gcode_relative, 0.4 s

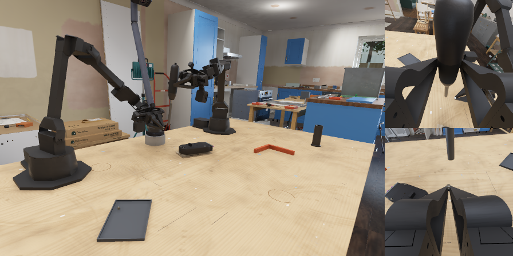R 173 -109 127, 88 3 -47, 3 -100 -1, 2. L 237 -109 302, -21 -93 -30, -98 19 11, 32. Camera 836 -689 337, -64 74 -23, 75 66 4

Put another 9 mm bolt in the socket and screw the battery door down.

T1 G91 G1 X29.3 Y7.4 Z-2.8 A0.1 B-0.2 C-0.3 S0.0
T2 G91 G1 X0.0 Y0.0 Z0.0 A0.0 B0.0 C0.0 S21.4
